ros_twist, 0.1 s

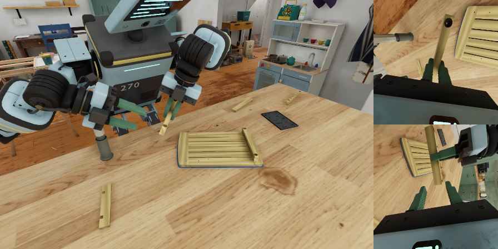R 563 -184 228, 25 82 -51, 32 43 84, 48. L 542 -70 194, -24 -32 -92, 61 69 -40, 13. Base. Camera 1020 -321 506, -70 46 -55, 56 83 -1

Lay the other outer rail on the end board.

right_twist: {linear: {x: 0.005, y: -0.087, z: -0.116}, angular: {x: -0.77, y: 0.11, z: 0.13}}
right_gripper: {position: 0.048}
left_twist: {linear: {x: -0.038, y: 0.115, z: -0.171}, angular: {x: 0.45, y: -0.38, z: 0.22}}
left_gripper: {position: 0.000}
cmd_vel: {linear: {x: 0.000, y: 0.000}, angular: {z: 0.00}}
